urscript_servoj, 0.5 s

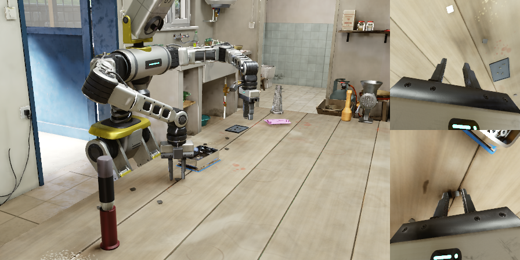R joints 90 56 -120 119 -106 64 -59, 351 -233 19, 1 0 -100, 82 57 1, 30. L joints 95 57 -102 107 -89 82 -86, 431 259 133, 1 0 -100, -70 71 -1, 40. Torso joints 375. Base. Camera 967 -1302 553, -44 85 -29, 89 46 1
servoj([1.5634, 0.9839, -2.0863, 2.0773, -1.8500, 1.1215, -1.0246]) # right
rq_move(186) # right
servoj([1.6609, 1.0010, -1.7750, 1.8609, -1.5598, 1.4306, -1.5022]) # left
rq_move(163) # left
set_torso([0.375])
set_base([0.000, 0.000, 0.0000])

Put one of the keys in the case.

servoj([1.5454, 0.9766, -2.0883, 2.0652, -1.8621, 1.1082, -1.0225]) # right
servoj([1.6600, 1.0003, -1.7747, 1.8605, -1.5603, 1.4304, -1.5017]) # left
